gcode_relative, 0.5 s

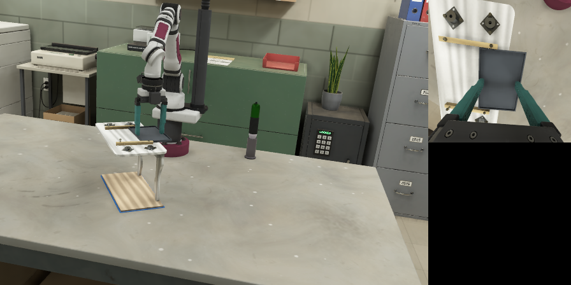R 394 40 205, 0 0 -100, -61 79 0, 71. Camera 1778 473 669, -94 -15 -32, -19 98 9

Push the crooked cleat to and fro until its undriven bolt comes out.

G91 G1 X1.1 Y-4.5 Z0.0 A0.0 B0.1 C4.4 S80.0
